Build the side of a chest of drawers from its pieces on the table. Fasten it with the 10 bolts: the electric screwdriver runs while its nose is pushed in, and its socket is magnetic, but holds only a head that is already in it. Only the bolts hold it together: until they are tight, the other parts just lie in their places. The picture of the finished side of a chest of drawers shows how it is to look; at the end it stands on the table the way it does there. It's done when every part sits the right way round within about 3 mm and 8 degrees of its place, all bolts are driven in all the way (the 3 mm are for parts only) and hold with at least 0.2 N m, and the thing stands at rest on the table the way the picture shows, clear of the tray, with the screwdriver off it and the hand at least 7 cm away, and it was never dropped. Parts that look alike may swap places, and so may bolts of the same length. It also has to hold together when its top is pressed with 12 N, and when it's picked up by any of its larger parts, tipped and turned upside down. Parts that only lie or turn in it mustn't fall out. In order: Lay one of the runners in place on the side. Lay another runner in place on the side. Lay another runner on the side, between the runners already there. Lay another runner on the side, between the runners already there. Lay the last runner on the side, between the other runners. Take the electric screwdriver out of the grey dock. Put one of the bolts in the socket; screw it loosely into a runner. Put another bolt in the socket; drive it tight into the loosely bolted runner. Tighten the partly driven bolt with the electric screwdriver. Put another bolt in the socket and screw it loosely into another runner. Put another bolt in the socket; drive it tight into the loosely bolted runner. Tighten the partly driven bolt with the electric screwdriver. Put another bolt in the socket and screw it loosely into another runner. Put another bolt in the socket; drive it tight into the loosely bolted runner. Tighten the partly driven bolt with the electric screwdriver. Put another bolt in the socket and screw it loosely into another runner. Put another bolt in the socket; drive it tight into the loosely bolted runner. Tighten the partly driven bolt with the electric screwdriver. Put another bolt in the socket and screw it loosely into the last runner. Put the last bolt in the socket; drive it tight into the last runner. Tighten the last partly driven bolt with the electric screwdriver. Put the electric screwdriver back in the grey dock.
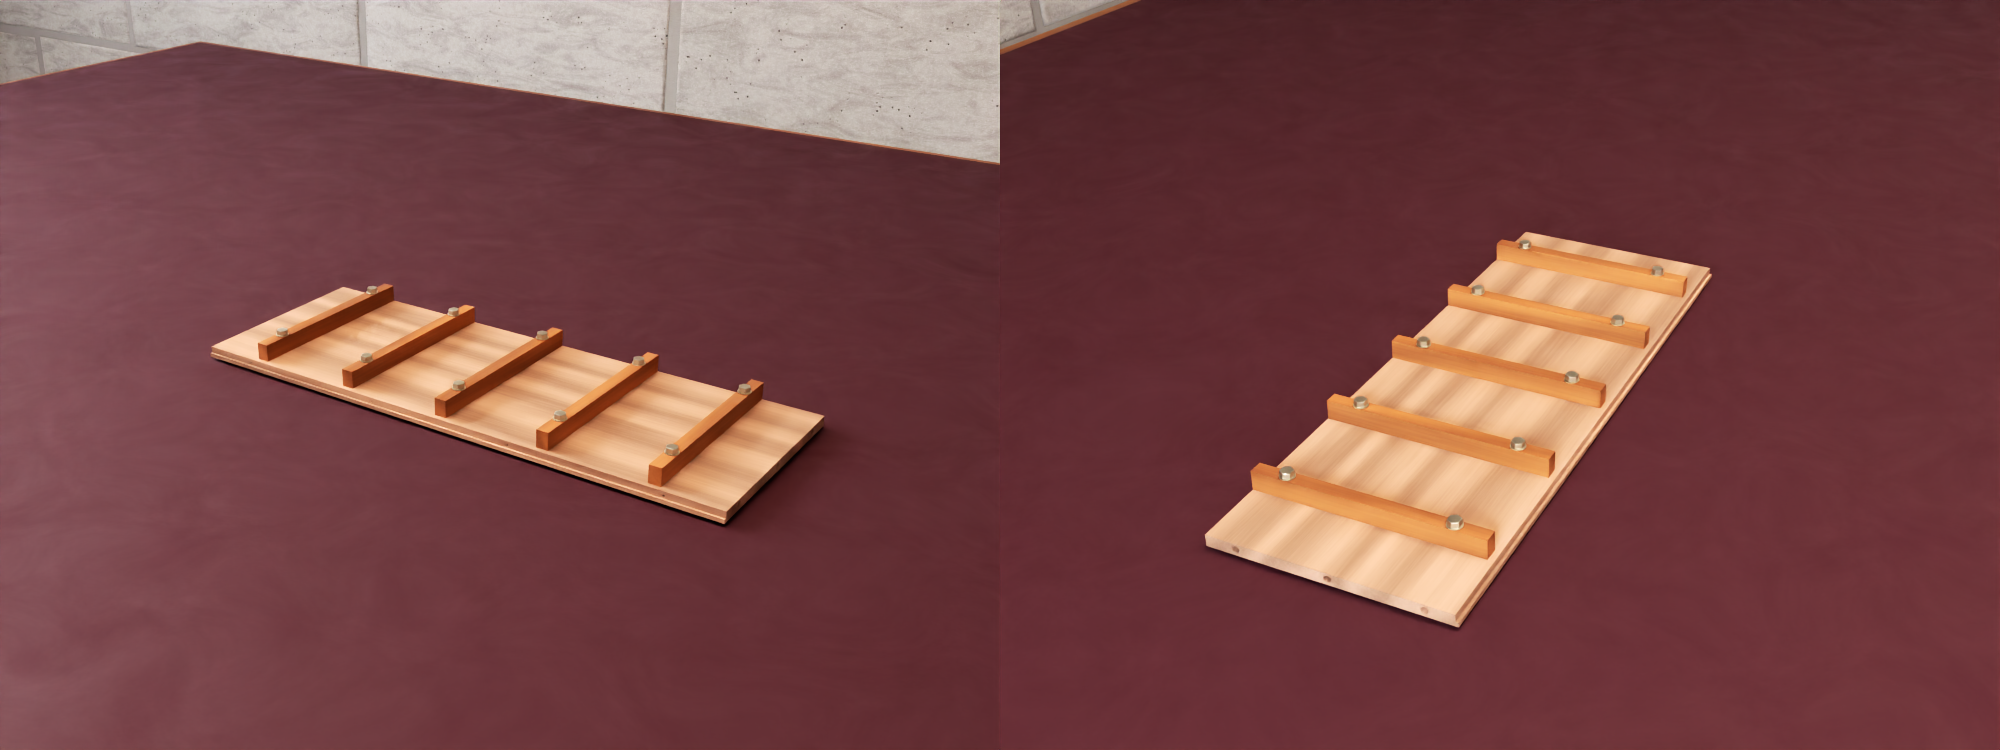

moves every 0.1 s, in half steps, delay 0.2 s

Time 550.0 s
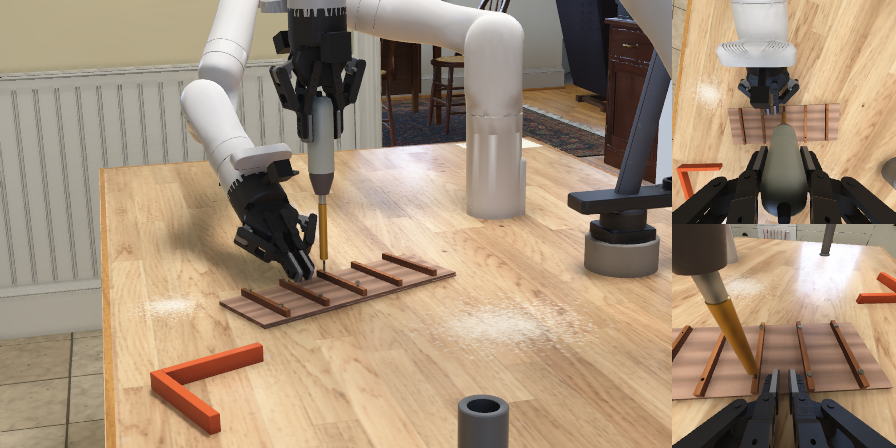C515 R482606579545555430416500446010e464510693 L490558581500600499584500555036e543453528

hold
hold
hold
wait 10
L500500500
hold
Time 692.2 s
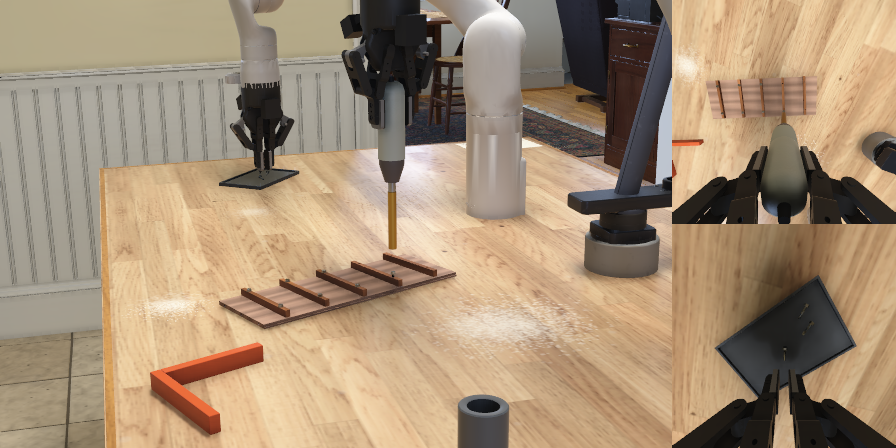C515 R461602736499600501588500547010e492465692 L512553574500600499584500555036e561443519

R495508510480504490500
R496512514475504487500
R494514513475504487500
R497514509482504491500
R499514504
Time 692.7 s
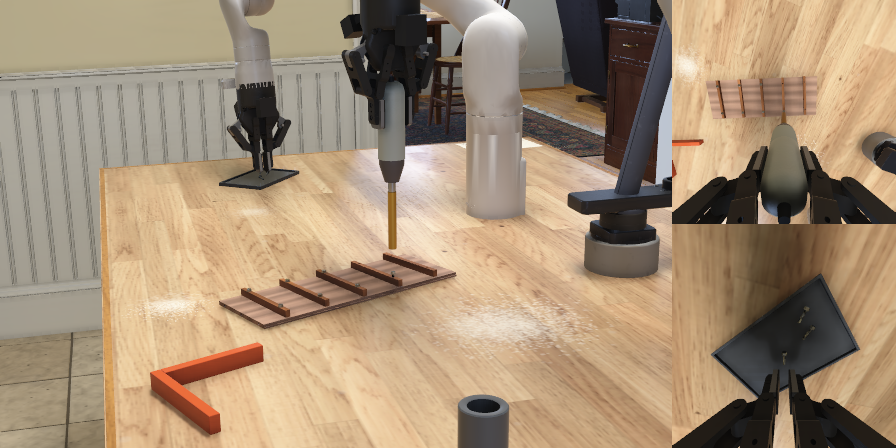C515 R460604737506599488589500545010e488473701 L512553574500600500584500555036e561443519

R498512501
R501510502498500501500
R500506500
R500506500
hold
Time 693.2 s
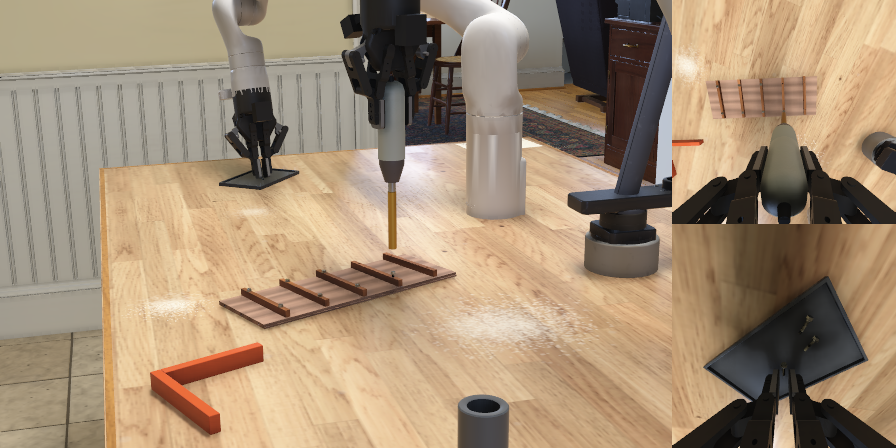C515 R459607739510597479590500544010e485480707 L512553574500600499584500555036e561443519

R499504498500500500495
R499504498500500500495
R499504498500500500495
R499504498500500500495
hold
hold
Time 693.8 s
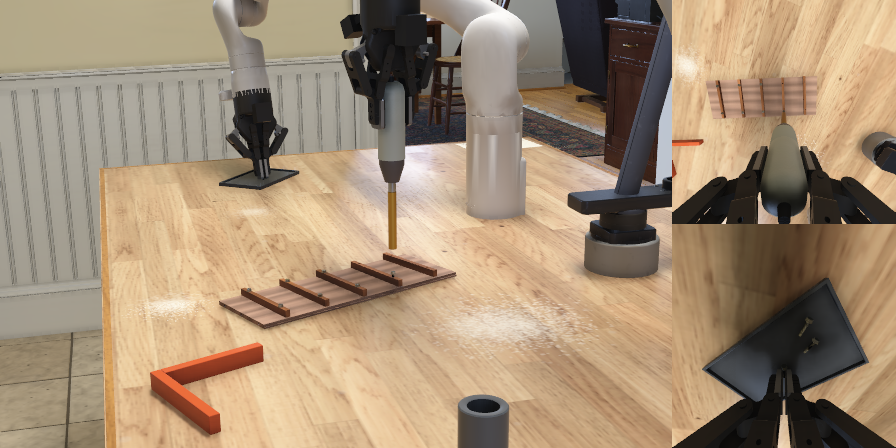C515 R459607739510597479590500544002e485480707 L512553574500600499584500555036e561443519

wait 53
R502502499
R502490499
R501474497500498500500
R499450498
R500436494500494500500
R501448485502484499500e511470469
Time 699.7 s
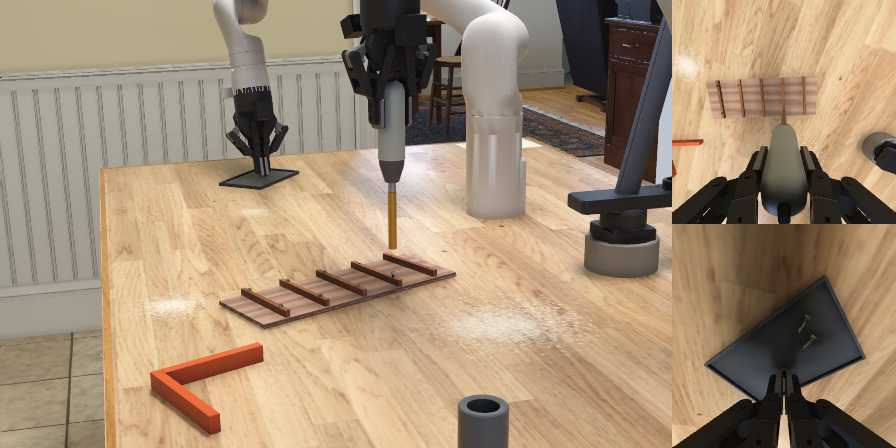C515 R459605739510597479590500544002e486478707 L512553574500600499584500555036e561443519

R503470476503474501500
R506490467503466501500
R507496468503462501500
R505500465503462501500
R507502464503462501500
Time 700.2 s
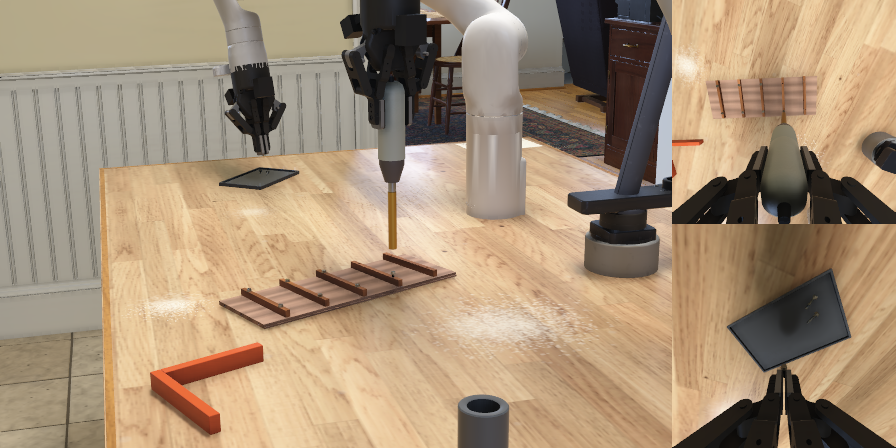C515 R460594734512598483581501559002e490470700 L512553574500600499584500555036e561443519

R505500465503462503500
R505500463503462503500
R507500462503462503500
R505498465503462503500
R505500465501462504500
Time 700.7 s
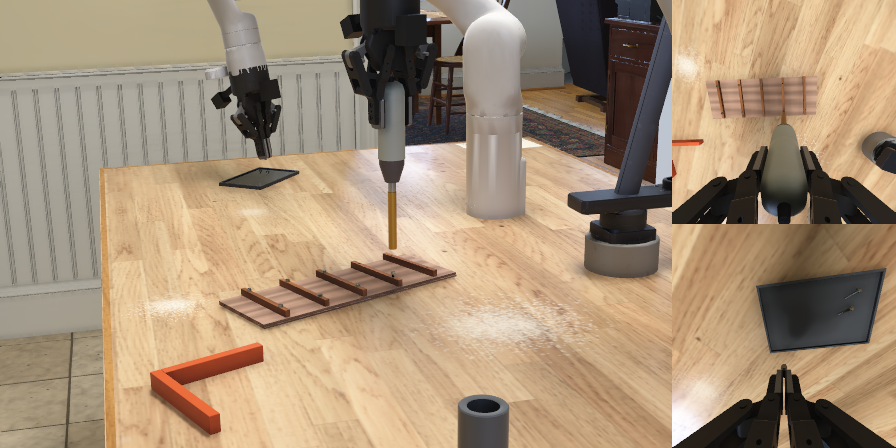C515 R462594724514598490554500584002e492465692 L512553574500600499584500555036e561443519

R505500465501464504500
R505500465501464504500
R505500465501462504500
R505500465501462504500
R505498465501462504500
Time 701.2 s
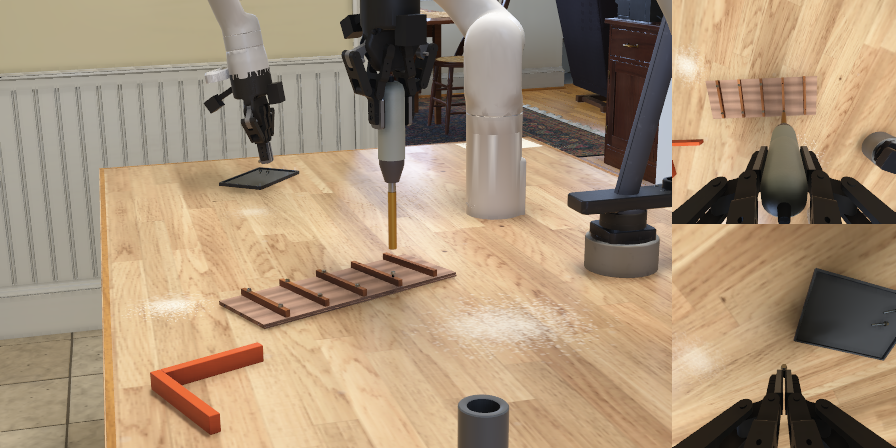C515 R464594715513599497522500598002e497460686 L512553574500600499584500555036e561443519

R505498465499462503500
R505500463499462503500
R507502462499462504500
R505500465499464504500
R505498465499464504500
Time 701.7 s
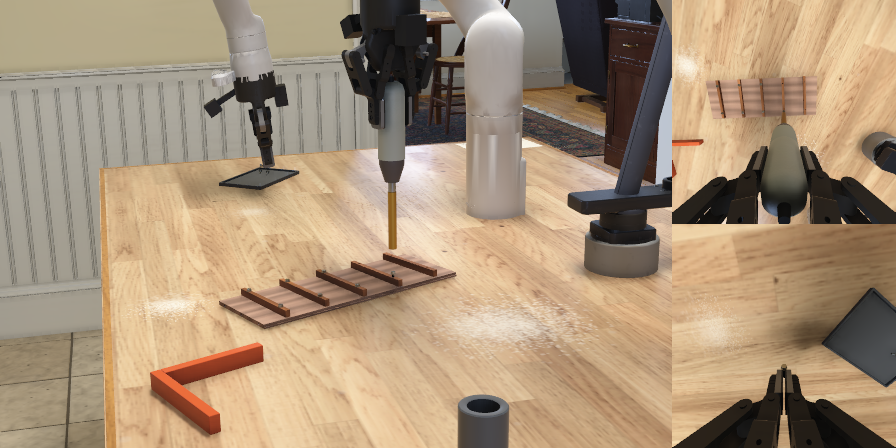C515 R465594706511599501485500599002e501455682 L512553574500600499584500555036e561443519

R505500463499462503500
R505500465499462503500
R505500465497462503500
R505500465497462503500
R505500465497464505500
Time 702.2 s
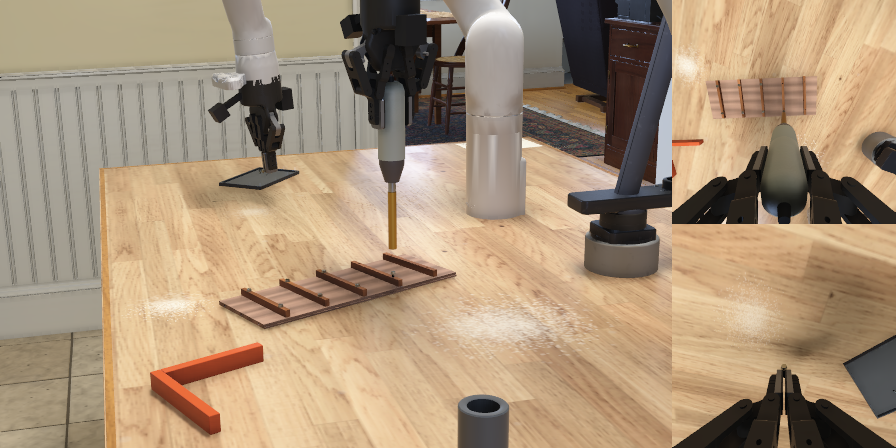C515 R467595696506600503452500588002e505452679 L512553574500600499584500555036e561443519

R507500462497464503500
R505498465497462503500
R503500465497462503500
R505502465496462501500
R507502464496462501500
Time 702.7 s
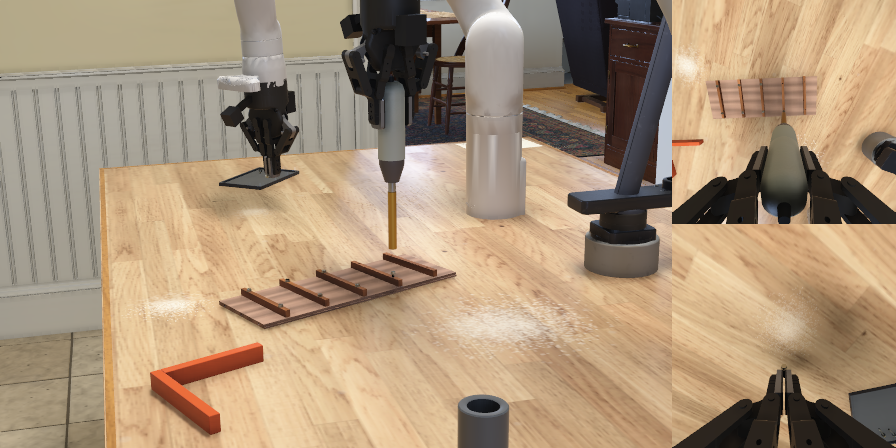C515 R468595686502600502424500565002e509450678 L512553574500600499584500555036e561443519

R505498463496464501500
R507498462496464501500
R505500463496462501500
R505500465494462502500
R505500465494462502500
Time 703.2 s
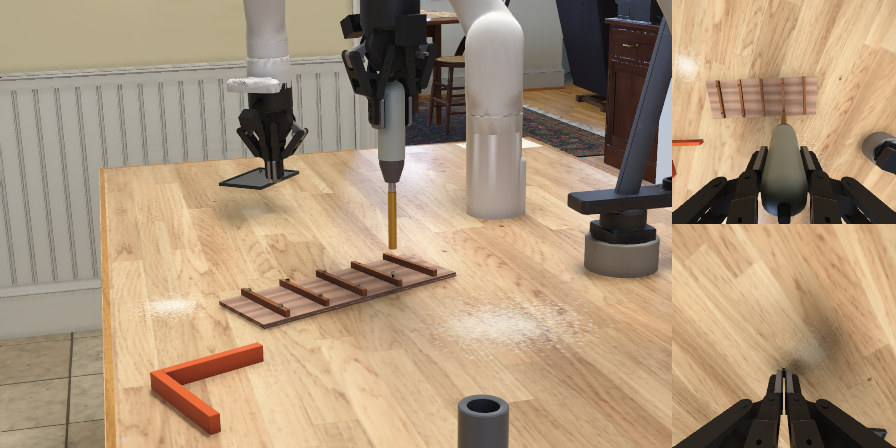C515 R469595677500600500406500535002e511449679 L512553574500600499584500555036e561443519

R507500464496462499500
R507500464496462499500
R507500462496464499500
R506502460494464500500
R508502453487466498500
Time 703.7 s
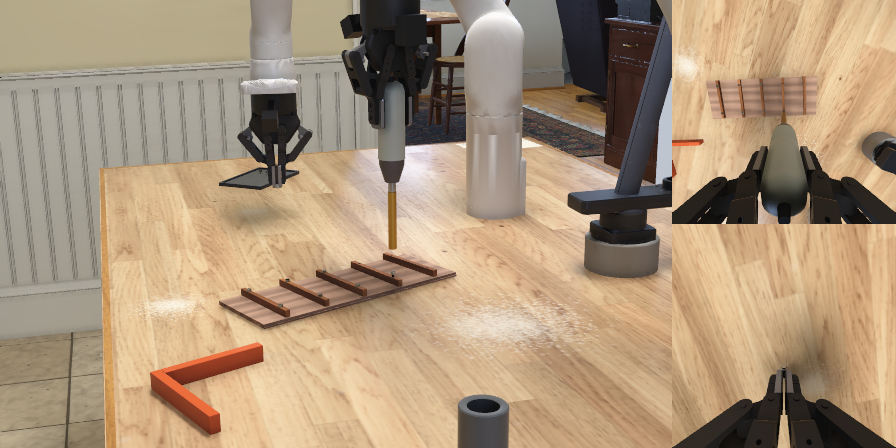C515 R471595667500600495400500499002e512449680 L512553574500600499584500555036e561443519

R510500446482468495500
R508500441477472493500
R509502438476472491500e471526541
R511502437474472490500
R511500436475474489500
